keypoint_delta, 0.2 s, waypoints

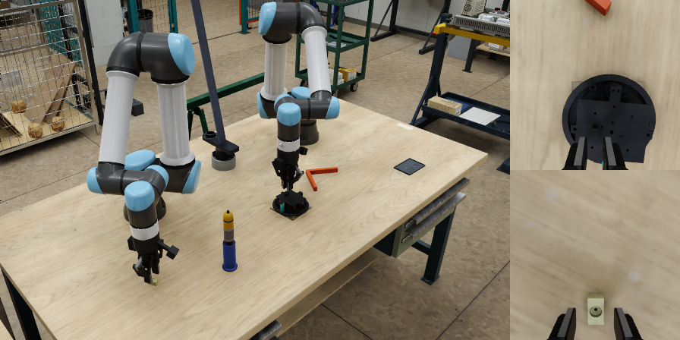R -303 1022 1102, 1 100 1, -35 1 -94, 36. L 116 966 1496, 2 100 2, 73 0 -69, 15. Camera 1067, 0 52 85, 100 0 0

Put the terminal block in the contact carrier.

R500512501500501498500500498 L500500500
